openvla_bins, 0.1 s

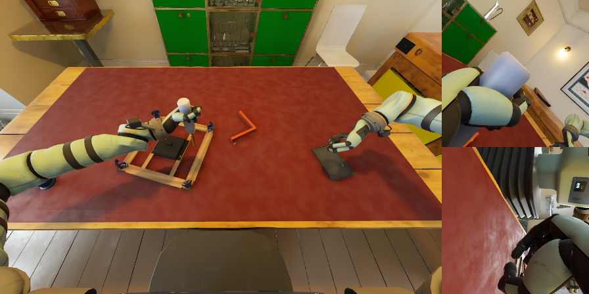R 367 -7 512, -55 21 81, -57 61 -55, 2, tips 15 29 91, 15 50 92, 5 37 62. L -48 -83 409, 97 16 -18, -23 84 -49, 0, tips 30 -55 85, 16 -29 61, 5 -28 60. Base. Head 0 46. Camera 540, 0 -55 -84

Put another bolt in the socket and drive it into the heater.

139 133 132 119 145 132 5 128 128 128 128 128 128 128 128 128 128 128 128 128 128 128 0 128 128 128 128 128 128 128 128 128 128 128 128 128 128
